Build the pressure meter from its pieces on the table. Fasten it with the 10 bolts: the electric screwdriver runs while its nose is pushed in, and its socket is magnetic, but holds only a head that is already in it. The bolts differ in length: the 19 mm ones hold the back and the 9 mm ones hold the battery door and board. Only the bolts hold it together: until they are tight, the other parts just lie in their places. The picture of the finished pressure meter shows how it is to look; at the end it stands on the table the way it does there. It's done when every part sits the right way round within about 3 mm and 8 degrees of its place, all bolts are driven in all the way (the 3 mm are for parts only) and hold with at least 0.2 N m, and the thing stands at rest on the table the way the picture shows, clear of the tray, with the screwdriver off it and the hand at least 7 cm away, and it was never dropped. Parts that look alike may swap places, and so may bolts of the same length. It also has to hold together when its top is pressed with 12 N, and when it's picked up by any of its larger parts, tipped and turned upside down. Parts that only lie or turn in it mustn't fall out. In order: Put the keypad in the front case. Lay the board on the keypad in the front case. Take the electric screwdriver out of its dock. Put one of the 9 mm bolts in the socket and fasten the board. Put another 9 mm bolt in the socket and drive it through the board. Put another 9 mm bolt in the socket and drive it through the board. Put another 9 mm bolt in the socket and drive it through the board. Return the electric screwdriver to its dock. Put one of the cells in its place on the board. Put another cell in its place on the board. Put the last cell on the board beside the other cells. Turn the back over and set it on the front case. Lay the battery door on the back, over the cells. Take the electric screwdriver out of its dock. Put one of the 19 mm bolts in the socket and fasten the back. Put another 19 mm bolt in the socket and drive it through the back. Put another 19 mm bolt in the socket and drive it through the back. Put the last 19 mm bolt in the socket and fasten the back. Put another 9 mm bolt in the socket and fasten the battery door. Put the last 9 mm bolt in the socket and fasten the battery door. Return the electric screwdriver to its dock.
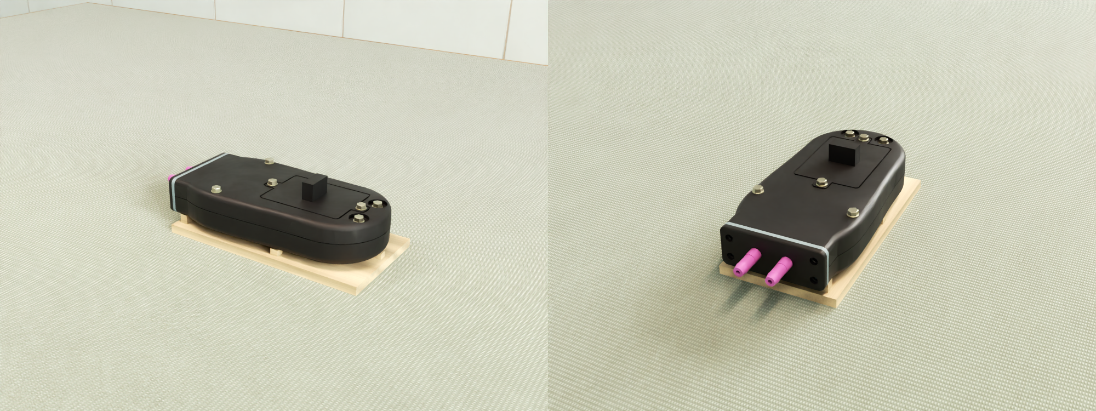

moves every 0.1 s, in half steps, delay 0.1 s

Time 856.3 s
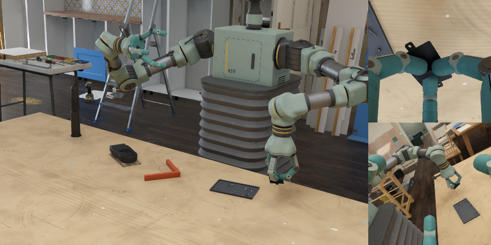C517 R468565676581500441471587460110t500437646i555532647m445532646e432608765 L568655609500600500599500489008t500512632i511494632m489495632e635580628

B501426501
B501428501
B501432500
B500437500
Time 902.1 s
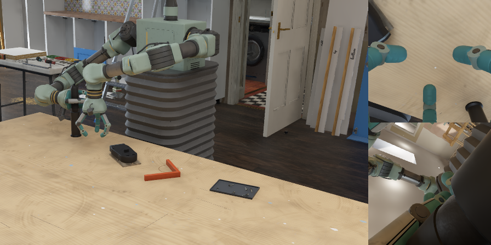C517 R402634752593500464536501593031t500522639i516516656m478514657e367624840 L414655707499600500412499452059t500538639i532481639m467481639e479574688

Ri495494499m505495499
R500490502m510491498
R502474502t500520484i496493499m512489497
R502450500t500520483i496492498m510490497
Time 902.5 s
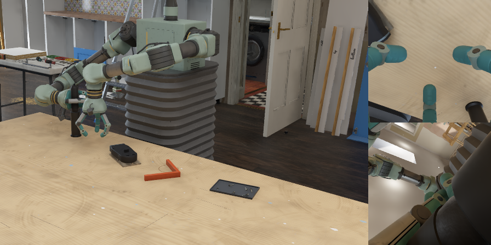C517 R402634752593499464536501593028t500521640i515516656m481513657e367624840 L414655707499600500412499452059t500538639i532481639m467481639e479574688

R502422500t500521481m511489496
R504400499t500522480m509489496
R504386501t500523479i495491498
R504382501t500523477m504491498
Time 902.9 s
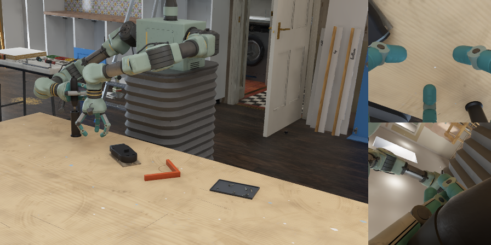C517 R402619752593500463537501593020t500523639i511513655m489508654e364620842 L414655707499600500412499452059t500538639i532481639m467481639e479574688

R505386503t500524476i496491498m504491498
R505398503m503491498
R505418503m502491498
R504440501i498492499
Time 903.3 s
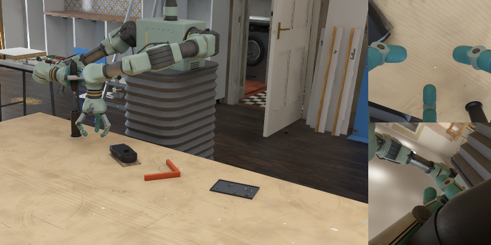C517 R402606752593500463537501593022t500527635i510512654m488507655e361615842 L414655707499600500412499452059t500538639i532481639m467481639e479574688

R502464502t500520480
hold
Rt500520480i499493499
Ri499492499
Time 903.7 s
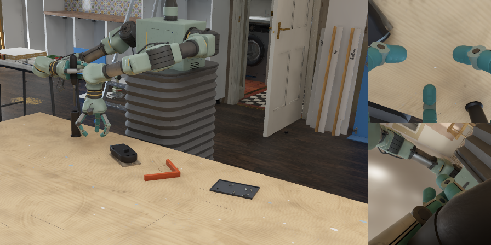C517 R402602752593499463537500593021t500524638i511512655m487507655e360614842 L414655707499600500412499452059t500538639i532481639m467481639e479574688

Ri500492499m502492499
R504496501
Rt500521479m501492499
B500502500
B500509500
Rt500520480i499493500 B499522499
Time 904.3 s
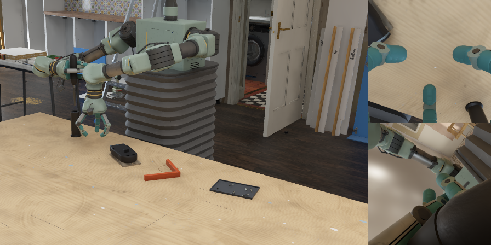C517 R402602752593499463537501593025t500526636i512512655m484508656e361614841 L415655707499600500412499452059t500538639i532481639m467481639e480574688

R509496496503500504500t500520481 B499537499
B499551498
Ri499493499 B499560498
Rt500524478i497492499 B498566498
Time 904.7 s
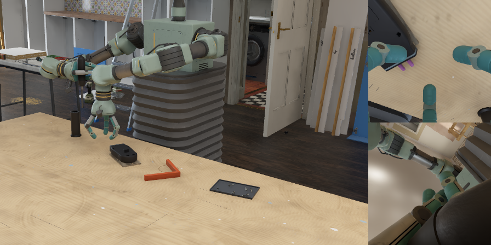C517 R418602741593500463537500593027t500524638i517514657m484509656e376614831 L430655696499600500412499452059t500538639i532481639m467481639e496574677

Rt500522478i495491498 B498567498
Ri494490498m504491498 B498564498
Ri496491498 B498557498
Rt500520480i498493499 B499548498
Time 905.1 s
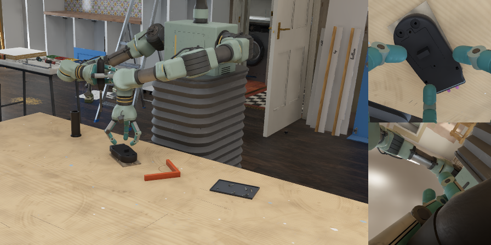C517 R441602725593500462538500593029t500528634i515514656m484509656e397613817 L452655680499600500412499453059t500538639i532481639m467481639e515574663

Ri494491498 B499536499
Rt500518482i494491497 B500521499
Rt500519481i496492498
Ri495491497
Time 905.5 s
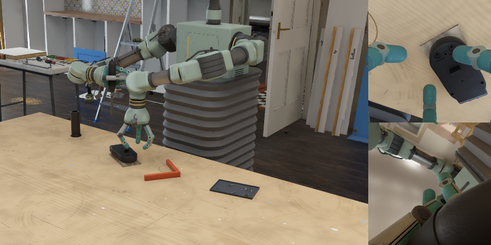C517 R447601720593501462538500593026t500527636i513513656m484509656e405613812 L459655676498600500412499453059t500538639i532481639m467481639e522574657

R493498507t500518482i497492498
Ri498492498m504491497
Rt500516484i499493498
Rt500516485i499493497m504491497
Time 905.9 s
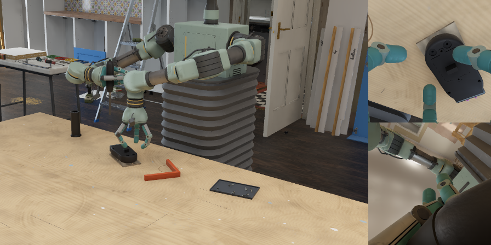C517 R445602722593500462538500593024t500528634i512512656m486507655e405613812 L457655677499600500412499453059t500538639i532481639m467481639e522574657

Rt500515485m504491497
Rt500516485i500493497m504491497
hold
Ri505496500m502492499
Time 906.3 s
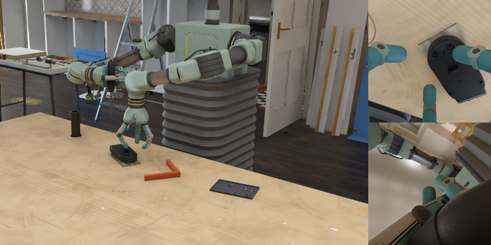C517 R446602721593500462538500593018t500526637i509510653m490505653e405613812 L458655676499600500412499453059t500538639i532481639m467481639e522574657

Rt500516485i506497501m501493499
Ri507497501m500493499
Ri507498502m500493499
Ri503495501
